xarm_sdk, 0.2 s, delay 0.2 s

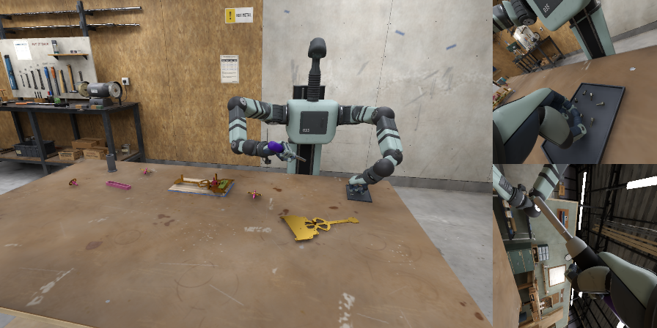R 637 -169 203, 78 46 -43, 0 68 74, 0, tips 30 54 86, 17 31 58, 5 30 57, -7 27 54. L 481 146 5, -22 13 -97, 67 74 -5, 0, tips 15 -32 90, 16 -43 92, 5 -37 55, -9 -35 49. Base. Camera 1568 -277 526, -94 -6 -34, -6 100 0
right.set_servo_cartesian([637.2, -169.3, 202.5, 120.2, 31.6, 137.6])
right.set_gripper_position(0)
right.move_thumb(29.5, 53.7, 86.2)
right.move_index(17.1, 30.9, 57.7)
right.move_middle(4.5, 30.0, 57.4)
right.move_ring(-7.1, 27.0, 53.9)
left.set_servo_cartesian([481.3, 146.1, 4.7, -176.9, -14.8, 137.3])
left.set_gripper_position(0)
left.move_thumb(14.6, -32.3, 90.2)
left.move_index(16.1, -42.5, 91.8)
left.move_middle(5.4, -37.1, 55.4)
left.move_ring(-8.8, -35.0, 49.1)
base.move(0.0, 0.0, 0.0)

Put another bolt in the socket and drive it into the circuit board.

right.set_servo_cartesian([637.1, -168.7, 203.5, 120.5, 31.5, 137.8])
right.move_thumb(28.7, 55.2, 85.0)
right.move_index(17.6, 38.4, 47.2)
right.move_middle(4.1, 38.1, 48.5)
right.move_ring(-9.1, 38.0, 43.9)
left.set_servo_cartesian([481.4, 145.4, 9.9, -176.9, -14.8, 137.3])
left.move_thumb(16.6, -44.3, 83.2)
left.move_index(19.1, -30.6, 82.8)
left.move_middle(5.4, -38.1, 53.4)
left.move_ring(-8.8, -36.0, 48.2)
base.move(0.1, 0.0, 0.0)
